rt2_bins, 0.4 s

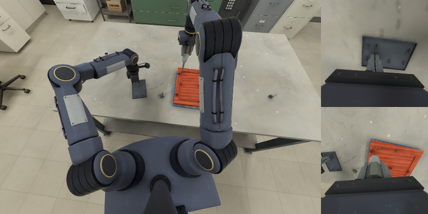R 599 -249 206, 0 1 -100, -2 -100 -1, 34. L 578 66 15, 0 0 -100, -100 -2 0, 2. Base. Camera 37 -10 690, 45 -7 -89, -16 -99 0

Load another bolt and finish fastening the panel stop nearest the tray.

0 128 128 125 128 128 128 253 128 125 154 124 127 138 255 128 128 128
